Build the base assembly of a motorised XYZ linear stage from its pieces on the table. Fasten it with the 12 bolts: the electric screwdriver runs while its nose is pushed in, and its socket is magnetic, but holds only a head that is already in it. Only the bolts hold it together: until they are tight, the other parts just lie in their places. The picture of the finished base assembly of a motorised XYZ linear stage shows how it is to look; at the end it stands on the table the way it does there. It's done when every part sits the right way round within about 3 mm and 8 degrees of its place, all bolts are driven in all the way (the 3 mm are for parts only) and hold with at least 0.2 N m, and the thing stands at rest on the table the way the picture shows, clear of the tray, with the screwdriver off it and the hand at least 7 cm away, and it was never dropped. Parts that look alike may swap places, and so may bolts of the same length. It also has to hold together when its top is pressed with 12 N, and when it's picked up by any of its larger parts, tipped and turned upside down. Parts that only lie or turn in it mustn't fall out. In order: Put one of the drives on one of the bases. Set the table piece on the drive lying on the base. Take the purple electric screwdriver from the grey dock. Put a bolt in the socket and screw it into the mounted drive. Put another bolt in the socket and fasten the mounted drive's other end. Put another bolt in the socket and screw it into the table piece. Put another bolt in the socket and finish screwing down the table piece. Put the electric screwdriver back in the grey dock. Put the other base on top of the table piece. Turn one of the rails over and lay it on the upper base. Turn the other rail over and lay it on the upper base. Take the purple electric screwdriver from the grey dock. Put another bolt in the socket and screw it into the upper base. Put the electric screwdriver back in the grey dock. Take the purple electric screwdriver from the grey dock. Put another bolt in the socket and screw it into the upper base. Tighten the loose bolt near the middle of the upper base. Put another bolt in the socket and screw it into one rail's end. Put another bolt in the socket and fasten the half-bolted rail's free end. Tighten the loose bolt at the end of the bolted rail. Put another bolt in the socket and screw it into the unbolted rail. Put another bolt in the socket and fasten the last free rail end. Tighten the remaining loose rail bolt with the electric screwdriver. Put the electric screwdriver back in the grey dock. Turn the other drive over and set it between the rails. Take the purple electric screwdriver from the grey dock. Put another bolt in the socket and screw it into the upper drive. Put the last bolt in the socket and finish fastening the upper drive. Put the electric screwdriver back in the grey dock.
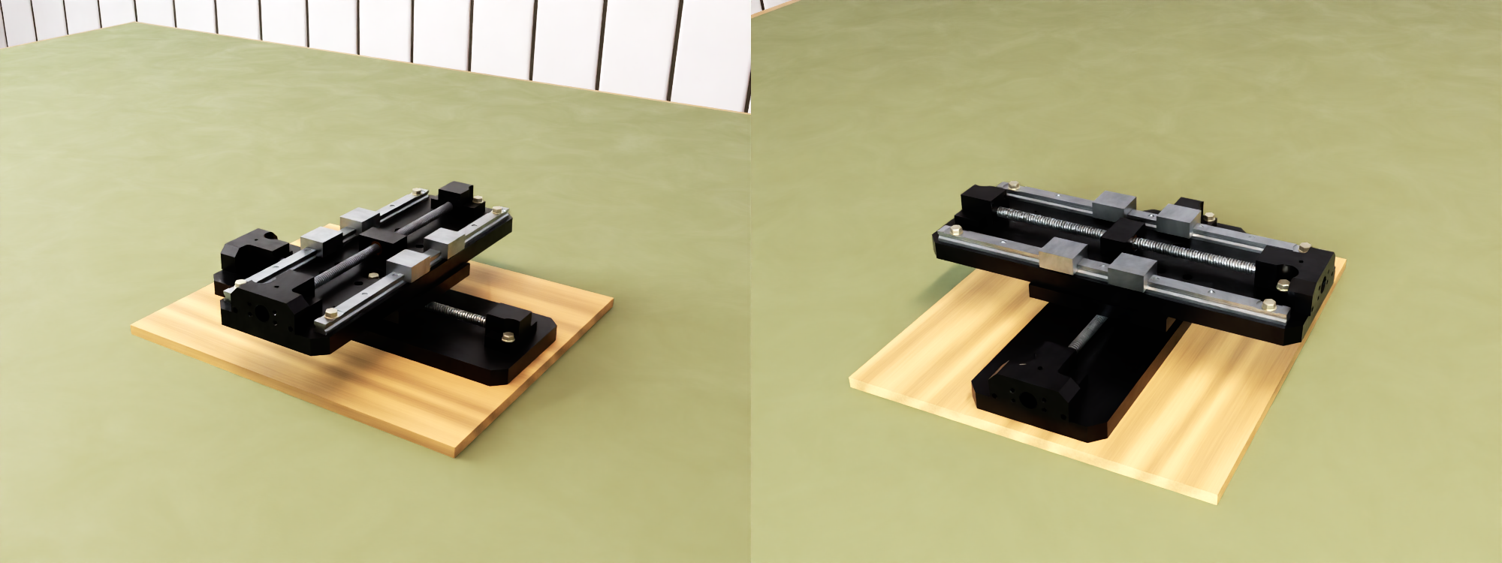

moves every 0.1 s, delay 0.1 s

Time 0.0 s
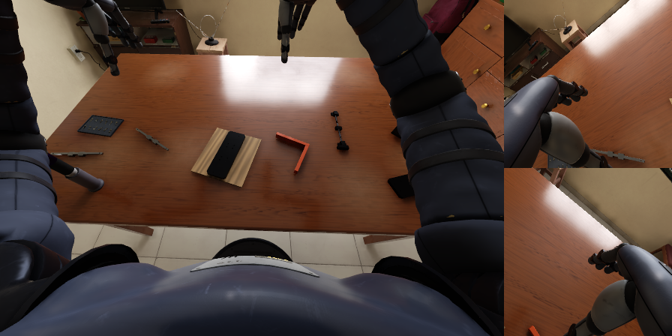C559 R517551372500600500503500600096t515488623i521606624m504606625r487607622l472604602e576548316 L425548353500600500497500400096t515512623i521394624m504394625r487393622l472396602e385561297 E502559

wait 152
R500499500 L500499500
R500495500 L500495500
R500489500e500489500 L500489500e500489500
R500483499 L500483499e499482499
R501478499e501478500 L500478499e499477498
R501475499e501475500 L501475499e500474499
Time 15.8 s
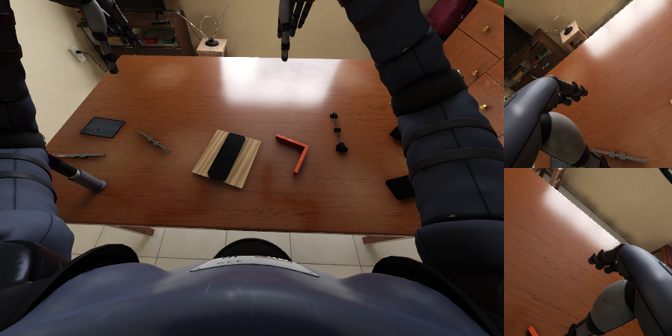C559 R517550372500600500503500600096t515488623i521606624m504606625r487607622l472604602e576548316 L425548353500600500497500400096t515512623i521394624m504394625r487393622l472396602e385561297 E502559

R500470500e501469500 L500470500e500470499
R500467500e500467500 L500467500e500467499
R500465500e500465500 L500465500e501465499
R500464500e500464500 L500464500e501464498
R500465500e500465500 L500465500e501465498
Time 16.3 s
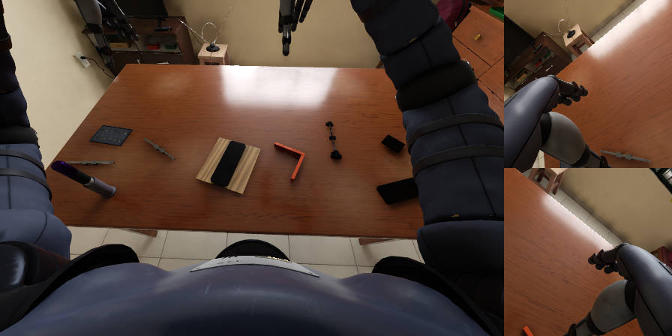C559 R517547372500600500503500600096t515488623i521606624m504606625r487607622l472604602e576544316 L426544353500600500497500400096t515512623i521394624m504394625r487393622l472396602e384557298 E502559

R500467500e500467501 L500467499e502467497
R500470500e501470501 L500470500e502470497
R500473500e501474501 L500473500e502474497
R500478500e501479502 L500478500e503479497
R500484500 L500484500e503485497
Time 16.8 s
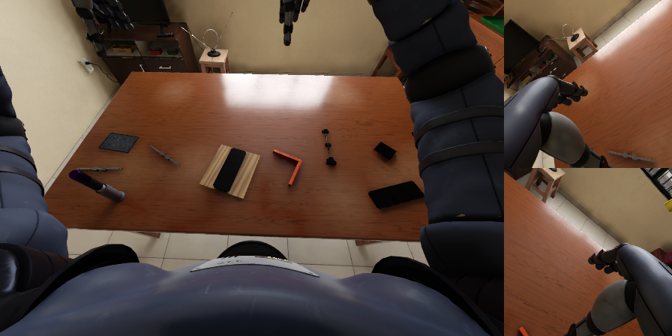C559 R517542372500600500503500600096t515488623i521606624m504606625r487607622l472604602e575539316 L425539353500600500497500400096t515512623i521394624m504394625r487393622l472396602e384552298 E502559

R500491500 L501491500e502491497
Re501497501
Le502499497
Re499502501 L499500500
hold
